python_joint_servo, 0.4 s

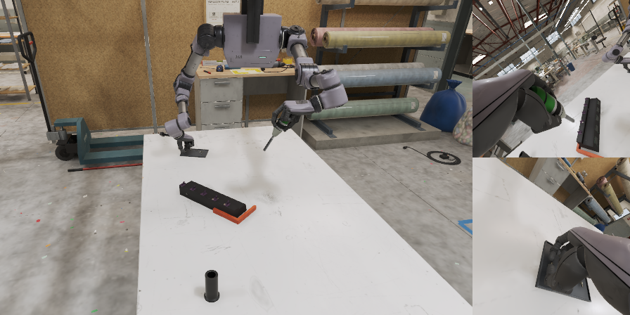R joints -31 25 104 45 -104 -153, 91 -361 5, 1 10 -99, -92 39 3, 0, tips 15 36 109, 22 57 109, 5 44 74, -11 40 66, -27 38 59. L joints 66 -1 39 67 -101 -77, 651 54 384, -7 -47 -88, 7 88 -48, 29, tips 15 -24 124, 22 -68 126, 5 -68 126, -12 -43 56, -28 -40 51. Torso joints 563. Base. Camera 1800 -199 831, -89 7 -45, 7 100 2
right.servo_j([-0.535, 0.439, 1.815, 0.792, -1.814, -2.674])
right.gripper.move(0.000)
right.move_thumb(0.015, 0.036, 0.109)
right.move_index(0.022, 0.057, 0.109)
right.move_middle(0.005, 0.044, 0.074)
right.move_ring(-0.011, 0.040, 0.066)
right.move_little(-0.027, 0.038, 0.059)
left.servo_j([1.147, -0.019, 0.682, 1.165, -1.760, -1.343])
left.gripper.move(0.029)
left.move_thumb(0.015, -0.024, 0.124)
left.move_index(0.022, -0.068, 0.126)
left.move_middle(0.005, -0.068, 0.126)
left.move_ring(-0.012, -0.043, 0.056)
left.move_little(-0.028, -0.040, 0.051)
torso.move(0.563)
base.move(0.000, 0.000, 0.000)

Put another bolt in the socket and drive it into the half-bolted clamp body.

right.servo_j([-0.531, 0.433, 1.808, 0.786, -1.814, -2.679])
right.gripper.move(0.001)
right.move_thumb(0.015, 0.036, 0.108)
right.move_index(0.022, 0.057, 0.110)
right.move_ring(-0.012, 0.041, 0.066)
left.servo_j([1.150, -0.018, 0.679, 1.165, -1.760, -1.343])
left.gripper.move(0.014)
left.move_thumb(0.018, -0.049, 0.117)
left.move_index(0.022, -0.056, 0.123)
left.move_middle(0.004, -0.056, 0.122)
